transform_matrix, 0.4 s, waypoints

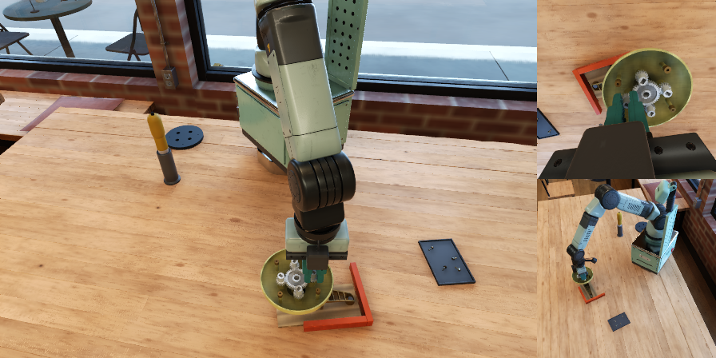R 256 424 128, -2 0 -100, 81 -58 -1, 11. Camera 496 680 667, -39 -63 -67, -83 55 -4
matrix: 0.584 0.812 -0.015 0.256 0.812 -0.584 -0.003 0.424 -0.011 -0.011 -1.000 0.128; gripper: 0.011

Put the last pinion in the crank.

matrix: 0.583 0.812 -0.022 0.258 0.812 -0.584 -0.007 0.423 -0.019 -0.014 -1.000 0.127; gripper: 0.009
